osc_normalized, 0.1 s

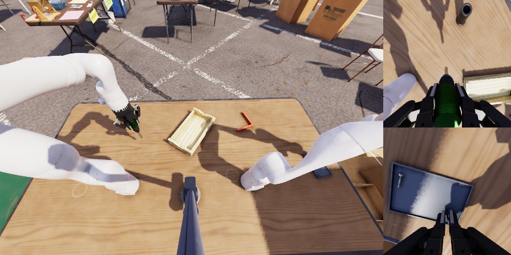R 188 -772 796, 0 0 -100, 91 42 0, 6. L 300 273 1020, 2 -2 -100, 76 -65 3, 34. Camera -90 -2 1573, 54 -2 -84, -3 -100 0

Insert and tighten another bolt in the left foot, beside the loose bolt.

[0.000, -0.001, 0.010, 0.000, -0.001, -0.133, 0.87, 0.000, 0.000, 0.000, 0.000, 0.000, 0.000, 1.00]
